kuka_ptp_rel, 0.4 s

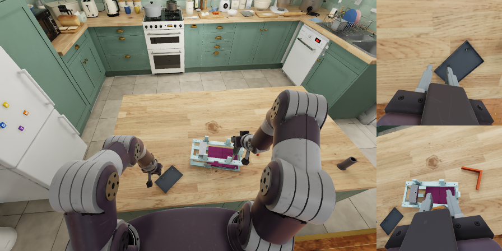R joints 22 16 46 105 -31 -29 11, 478 -300 275, 64 0 -77, -1 -100 -2, 35. L joints -6 34 78 53 13 5 -19, 424 143 74, 16 -4 -99, -22 -98 0, 35. Torso joints 843. Base. Camera 20 -8 955, 64 -6 -76, -9 -100 0

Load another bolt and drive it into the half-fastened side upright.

R: PTP_REL {A1 0.03, A2 0.31, A3 0.39, A4 -0.28, A5 0.35, A6 -0.36, A7 -0.43}
R: GRIP(25.7)
